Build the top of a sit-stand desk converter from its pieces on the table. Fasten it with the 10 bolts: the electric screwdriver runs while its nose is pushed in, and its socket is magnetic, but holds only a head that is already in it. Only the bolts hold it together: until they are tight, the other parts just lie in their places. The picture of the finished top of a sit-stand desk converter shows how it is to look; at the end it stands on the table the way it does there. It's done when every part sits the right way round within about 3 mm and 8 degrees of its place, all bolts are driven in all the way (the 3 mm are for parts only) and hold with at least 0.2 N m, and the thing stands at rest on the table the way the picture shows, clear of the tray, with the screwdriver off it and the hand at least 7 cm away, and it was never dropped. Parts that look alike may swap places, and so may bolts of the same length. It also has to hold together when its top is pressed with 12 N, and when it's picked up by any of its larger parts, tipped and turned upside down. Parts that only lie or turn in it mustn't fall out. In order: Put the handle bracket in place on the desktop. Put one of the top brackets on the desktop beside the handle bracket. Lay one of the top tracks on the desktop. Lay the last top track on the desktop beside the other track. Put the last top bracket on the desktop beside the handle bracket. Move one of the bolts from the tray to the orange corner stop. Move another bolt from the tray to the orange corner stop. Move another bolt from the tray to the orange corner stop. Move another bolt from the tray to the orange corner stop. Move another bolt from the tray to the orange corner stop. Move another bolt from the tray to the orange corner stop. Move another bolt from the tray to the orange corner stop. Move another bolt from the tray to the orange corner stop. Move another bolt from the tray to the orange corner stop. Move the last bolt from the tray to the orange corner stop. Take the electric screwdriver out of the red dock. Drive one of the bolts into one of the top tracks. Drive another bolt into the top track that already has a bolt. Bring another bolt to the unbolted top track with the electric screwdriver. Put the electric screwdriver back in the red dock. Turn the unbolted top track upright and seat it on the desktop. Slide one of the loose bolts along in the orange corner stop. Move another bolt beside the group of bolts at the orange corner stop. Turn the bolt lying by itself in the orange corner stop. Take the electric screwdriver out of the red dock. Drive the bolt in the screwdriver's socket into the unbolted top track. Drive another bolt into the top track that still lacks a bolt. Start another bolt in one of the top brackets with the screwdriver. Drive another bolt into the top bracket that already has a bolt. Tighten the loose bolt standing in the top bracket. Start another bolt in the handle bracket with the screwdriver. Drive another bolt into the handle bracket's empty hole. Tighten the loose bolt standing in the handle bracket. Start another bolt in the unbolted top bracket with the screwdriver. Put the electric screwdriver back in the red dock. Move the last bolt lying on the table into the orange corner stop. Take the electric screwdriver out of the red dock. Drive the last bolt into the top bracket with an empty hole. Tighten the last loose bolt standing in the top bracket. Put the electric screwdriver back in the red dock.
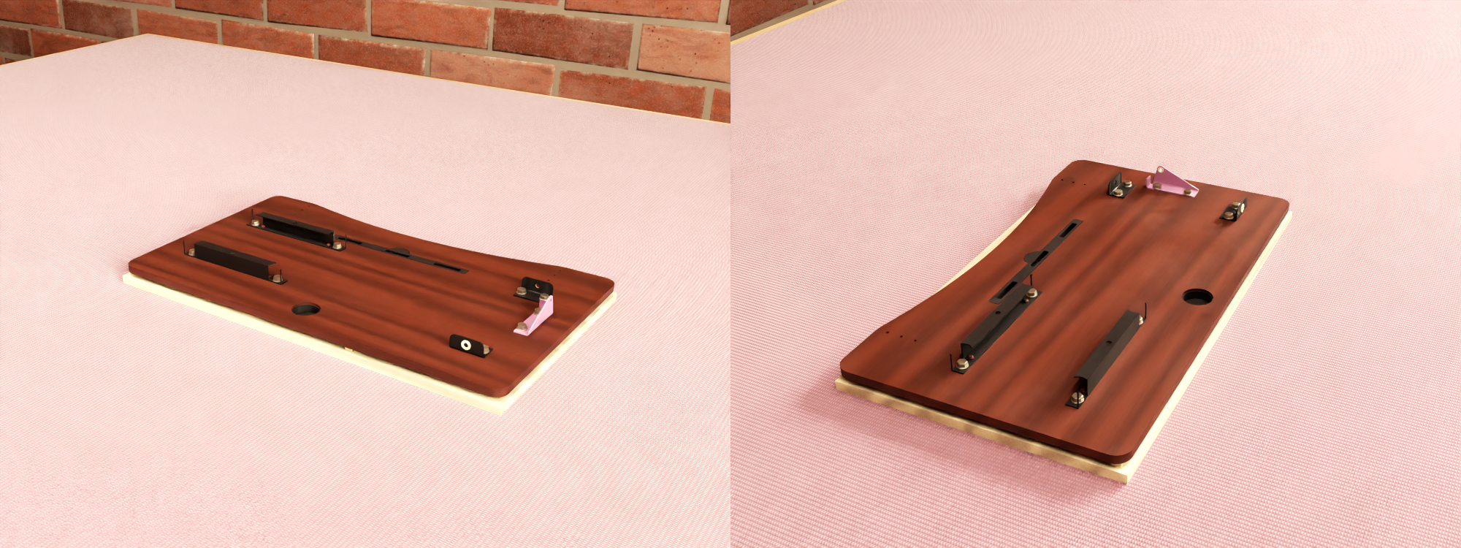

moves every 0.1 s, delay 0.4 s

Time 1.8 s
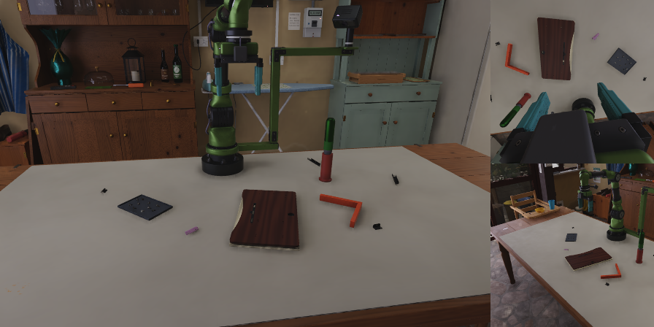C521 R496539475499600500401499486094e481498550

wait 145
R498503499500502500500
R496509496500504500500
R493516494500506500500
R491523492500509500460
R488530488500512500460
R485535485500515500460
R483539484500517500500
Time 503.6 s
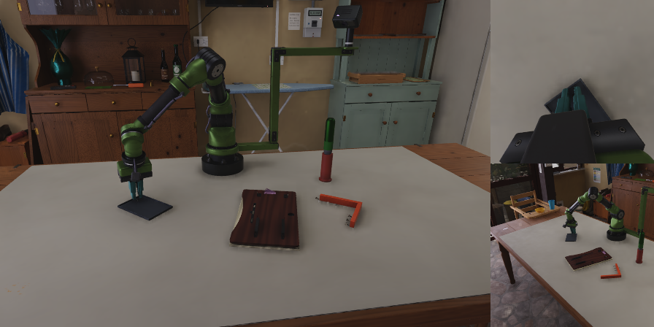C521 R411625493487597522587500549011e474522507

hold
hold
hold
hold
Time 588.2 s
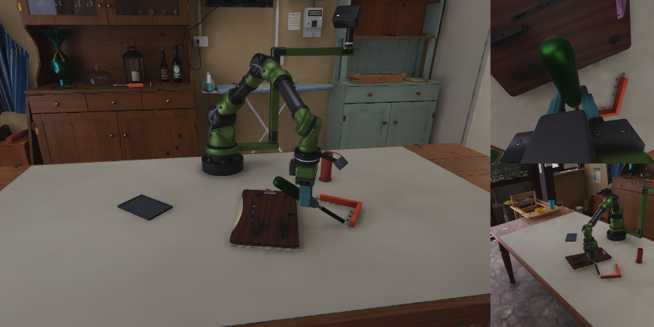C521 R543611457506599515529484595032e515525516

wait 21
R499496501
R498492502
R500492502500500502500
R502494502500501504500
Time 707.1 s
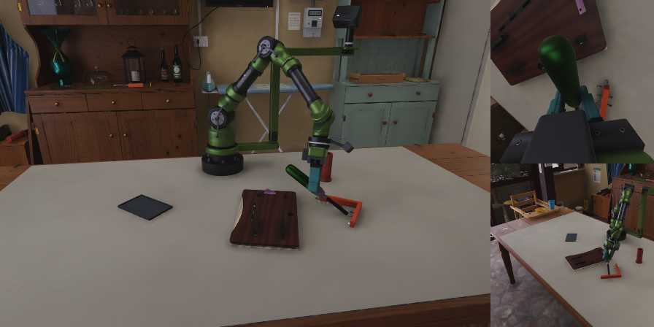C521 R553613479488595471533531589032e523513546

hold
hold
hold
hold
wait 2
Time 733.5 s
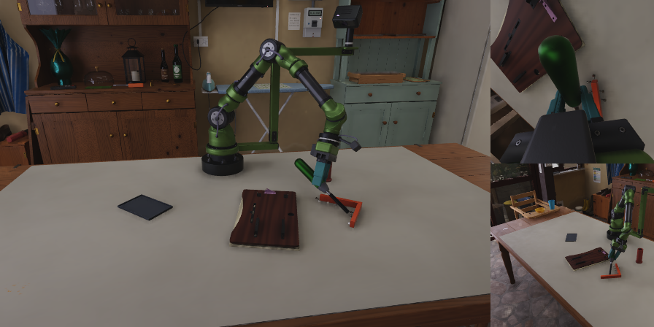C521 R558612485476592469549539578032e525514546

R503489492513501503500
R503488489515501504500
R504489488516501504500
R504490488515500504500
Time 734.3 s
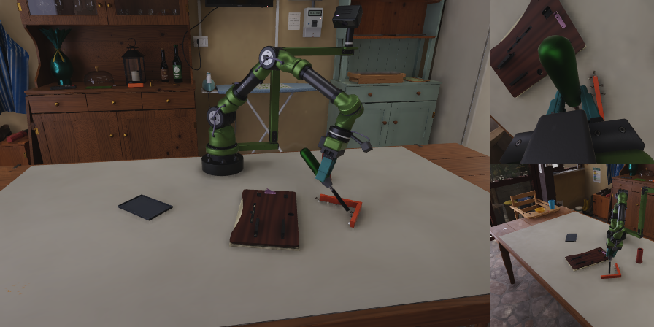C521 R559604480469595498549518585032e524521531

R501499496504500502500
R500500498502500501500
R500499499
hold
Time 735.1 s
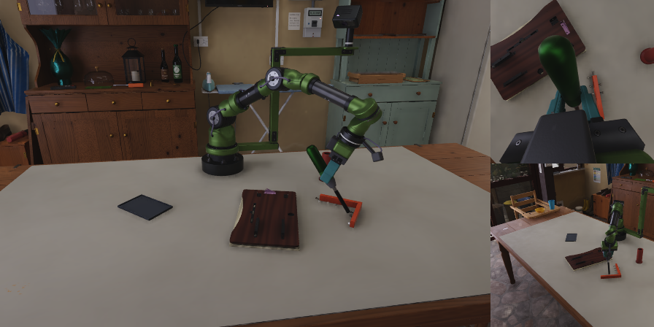C521 R560602475465592519548501588032e528535520

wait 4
R501501500
R503503500
R504503500
R503503500
R501503500
hold
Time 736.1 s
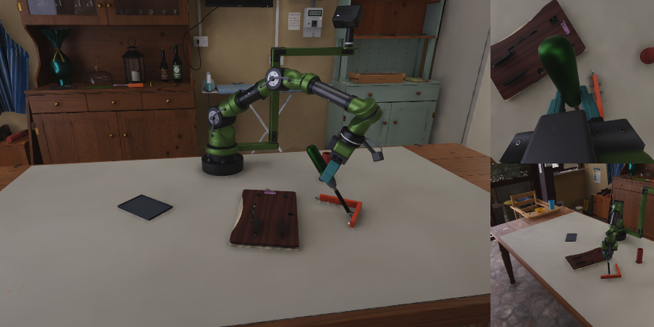C521 R561602474465592518548501588032e529535520

R500500500
hold
R499500499
R498499498
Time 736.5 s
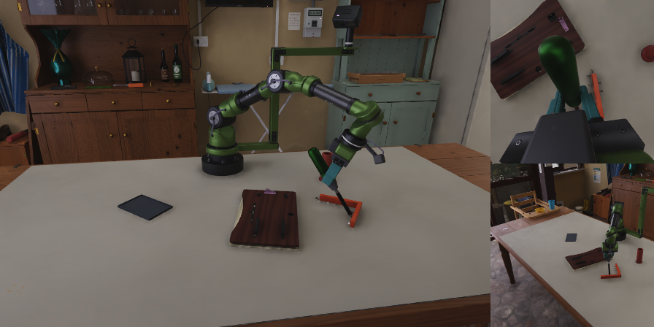C521 R562603474465592518548501588032e529536519

R498499498
R498499498
R498500498
R498500498
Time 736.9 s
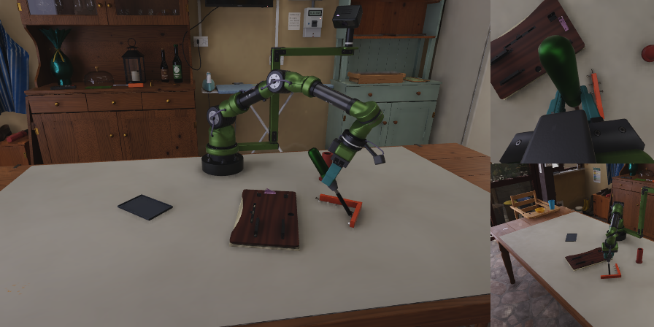C521 R562604474465592518548501588032e529536519

hold
hold
hold
hold
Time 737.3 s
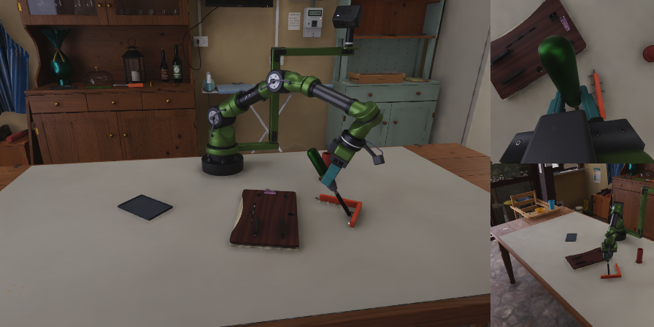C521 R561604473465592519548500588032e529536519

hold
hold
Re507502507
hold
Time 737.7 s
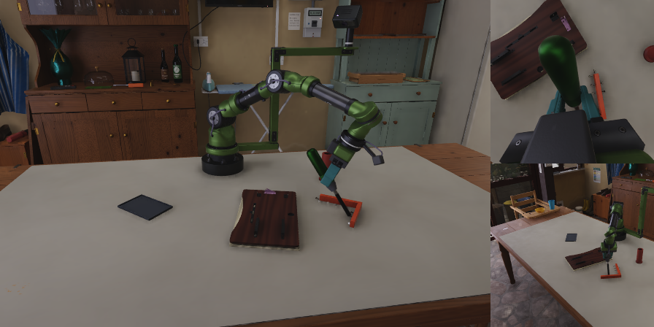C521 R561604473465592519548500588032e529536519

R500499500
R500497500
R499495501
R498494501500500499500
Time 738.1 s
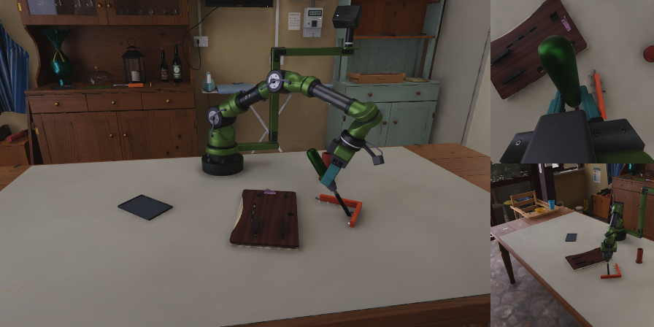C521 R560604473465592519548500588032e530537520

R497496501501501498500
R496499501502502495500
R493502501503504492500
R491504502503506489500
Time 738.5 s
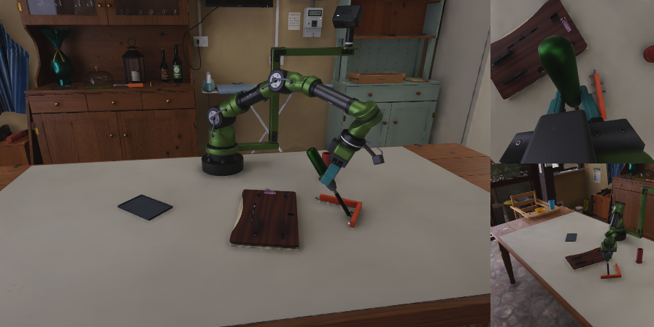C521 R560603473464592518548501588032e530536520

R491506504504507486500
R491507506504508485500
R491508506503509485500
R492509506503510485500
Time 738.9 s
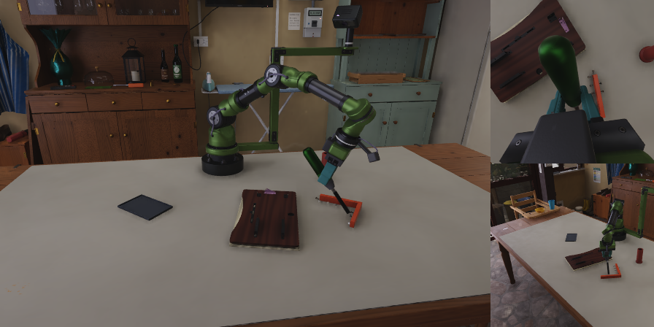C521 R558603474472594522551495586032e527532521

R492509505503510486500
R494508505502508488500
R496506505502507490500
R498503504501505493500
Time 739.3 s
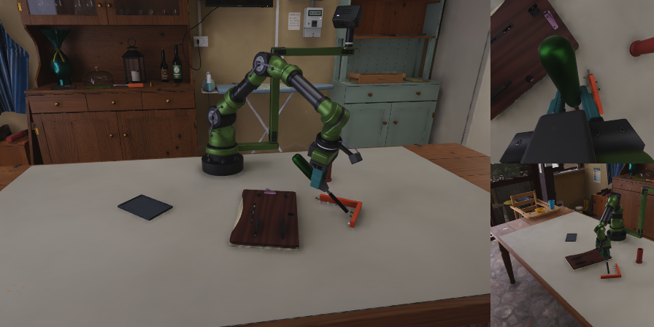C521 R554607476497596528558479579032e517523521

R498502502501503496500
R499500501
hold
R500499501500500500500
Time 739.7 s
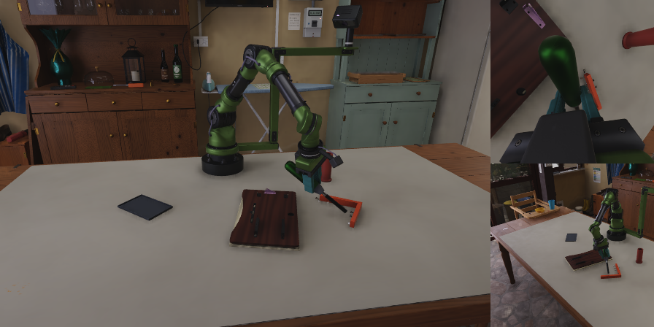C521 R552610478519593530562465570032e510518521

hold
R500499500
hold
hold
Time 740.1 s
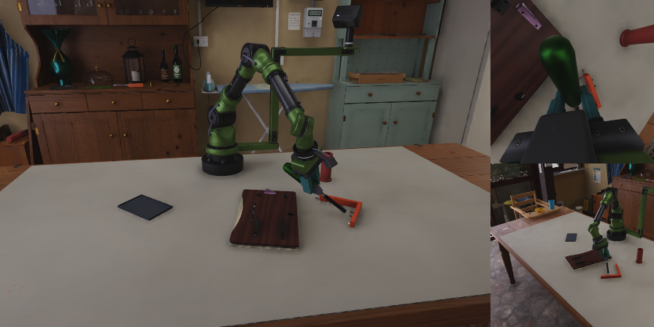C521 R551611479524592530563462568032e508517521

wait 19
R499496500
R498493500
R499492500500499501500
R500494499500498503500
R502494497499496506500
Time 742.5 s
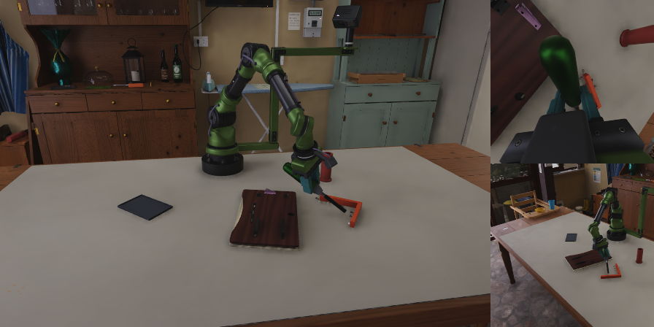C521 R551611479524592530563462568032e508517521

R503494495499494508500
R505493495499492511500
R507492493498491513500
R509491493497491514500
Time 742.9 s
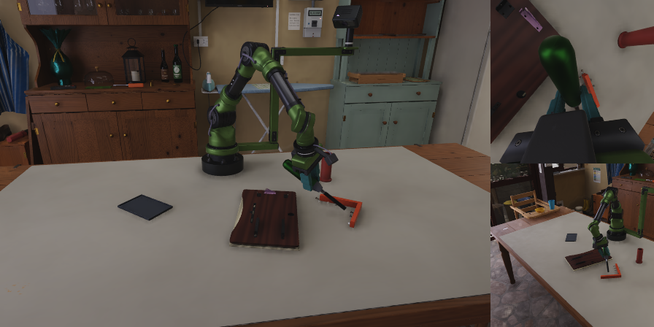C521 R551609479522593530562463569032e508516522

R509492494497491515500
R510492496497491515500
R511493496497492514500
R510494497497493512500
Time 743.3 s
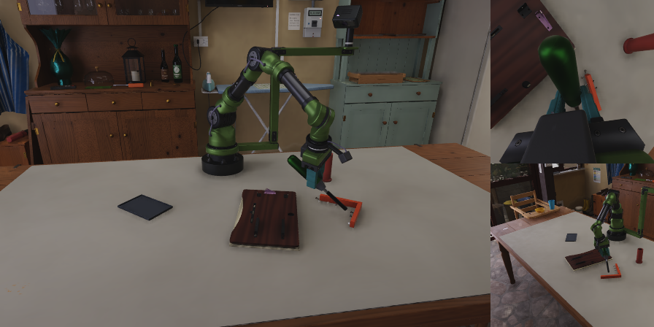C521 R553606477503596529559475577032e515521521

R508496499497495510500
R506498500497496507500
R504499499498497505500
hold
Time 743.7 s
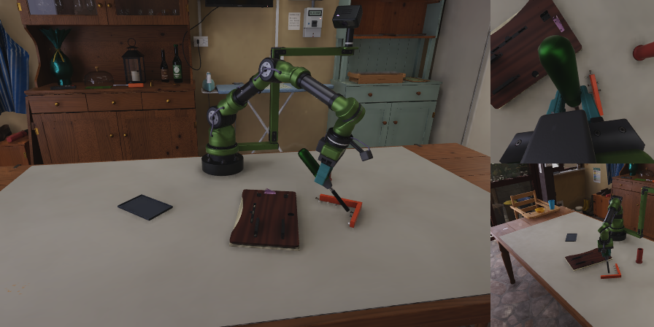C521 R558602474478595524552491585032e524529520

R501500500500500501500
hold
hold
hold
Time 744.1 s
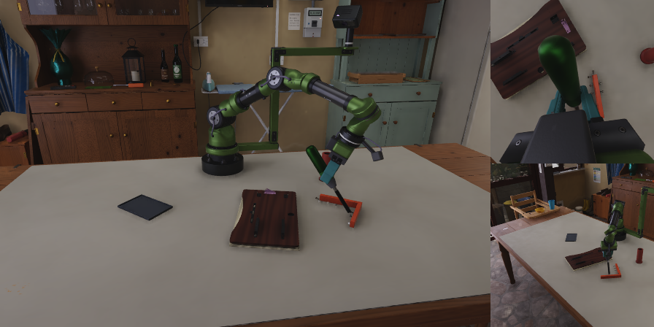C521 R560601474465592518547500588032e530535521

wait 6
R500500500
R501502499
R501503499
R501503499
R501502499
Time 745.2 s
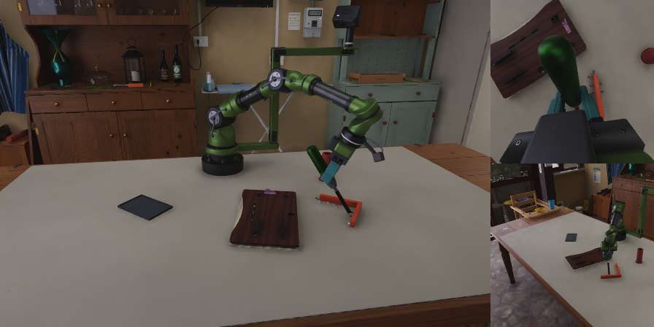C521 R561602474464592518547500588032e530536521

R500501500
R500501500
hold
R500499499
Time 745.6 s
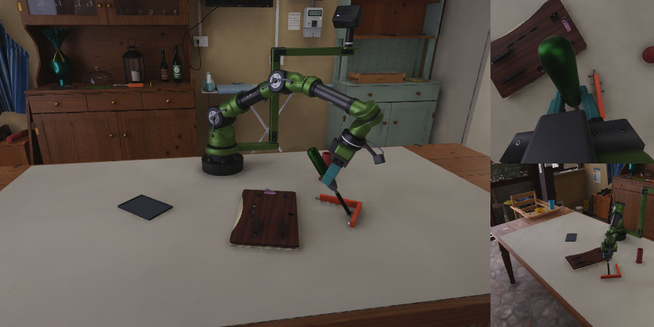C521 R561603473464592518547500588032e531537520

R498499499
R497499498
R498499498
R499499498
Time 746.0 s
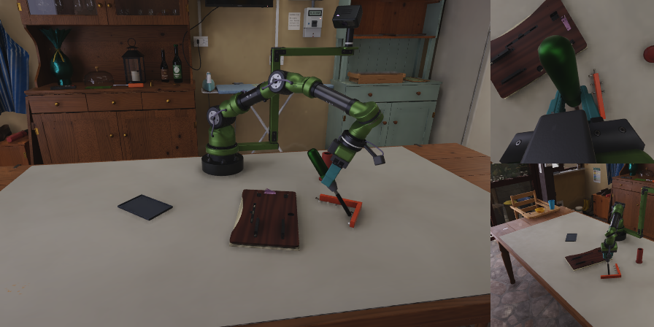C521 R561604473465592518547500588032e531537520

R498499498
hold
hold
hold
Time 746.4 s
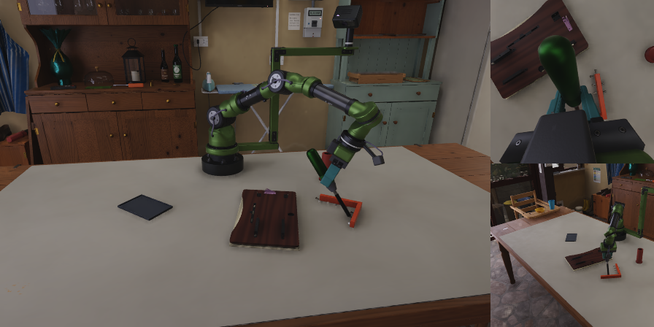C521 R560604473465592518547500588032e530537520

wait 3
Re505502504
hold
hold
R500498500
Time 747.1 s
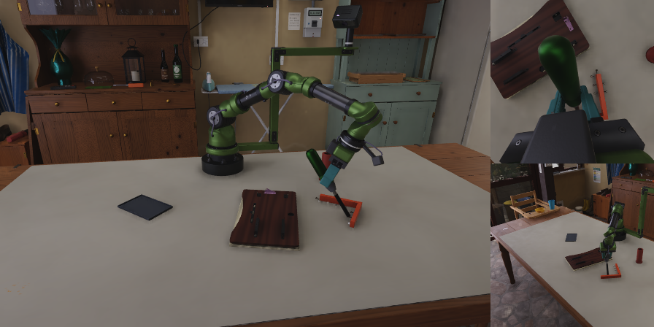C521 R560604472464592518547500588032e530537520

R499495500
R498494501
R498495501501501499500
R498497501501501497500
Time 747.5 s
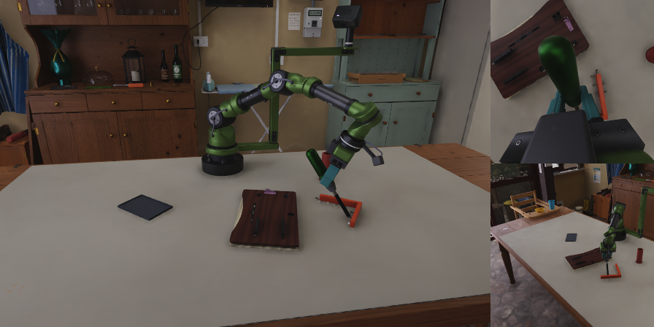C521 R560604472464592518547500588032e531538521

R496500501502502496500
R495503502502504493500
R492504502503506490500
R491505502503507488500
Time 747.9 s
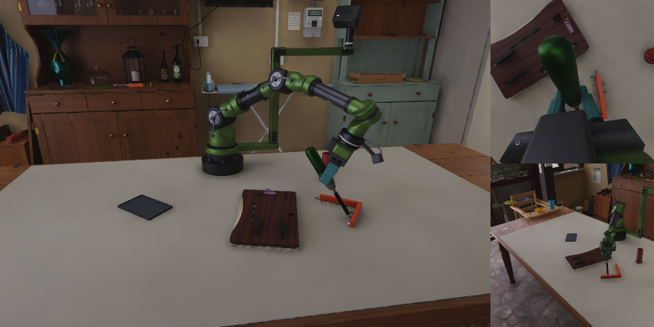C521 R559602472465592519547500588032e531536521

R492506503503507487500
R493507505503508487500
R492508506503509487500
R493508506503508487500
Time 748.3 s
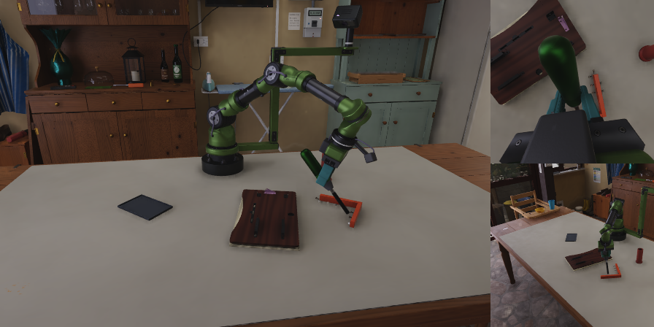C521 R557603473477594523552492585032e526531521

R494507506503508487500
R496507505502507489500
R497505504501506491500
R498503504501505494500
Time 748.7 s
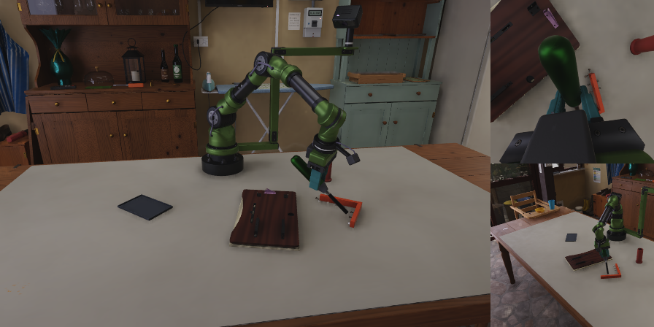C521 R553607475500596529559477578032e518523521

R498502503501503496500
R499501502501501498500
hold
hold
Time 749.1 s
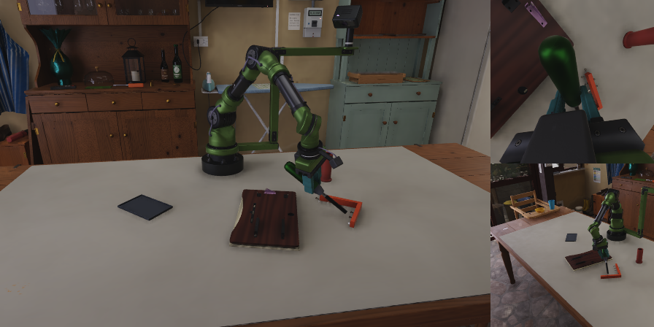C521 R552610477519593530562465570032e512518522

hold
hold
hold
hold
hold
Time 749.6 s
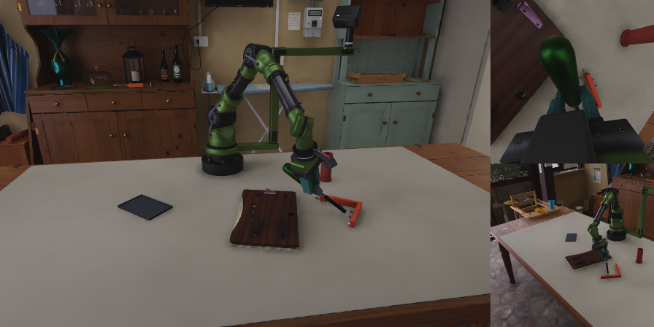C521 R551611478524592530562462568032e510518522

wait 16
R501502499
R502505498
R502505498
R501504498
R501503499
R502502499
hold
hold
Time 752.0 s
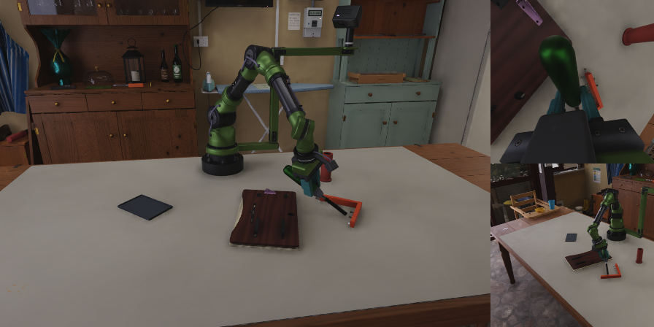C521 R552613478524592530562462568032e511519521

hold
hold
hold
hold
